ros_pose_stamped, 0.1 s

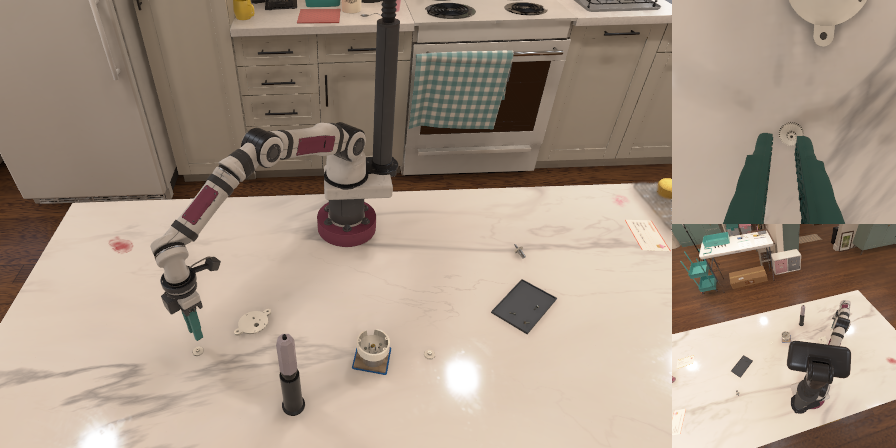R 406 -357 59, 0 0 -100, 78 63 1, 18. Camera 1133 -48 964, -77 1 -64, 3 100 -2
pose: {position: {x: 0.4056, y: -0.3575, z: 0.0593}, orientation: {x: 0.432, y: 0.902, z: 0.003, w: 0.001}}
gripper: {position: 0.0176}

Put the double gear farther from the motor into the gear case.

pose: {position: {x: 0.4063, y: -0.3573, z: 0.0583}, orientation: {x: 0.428, y: 0.904, z: 0.003, w: 0.001}}
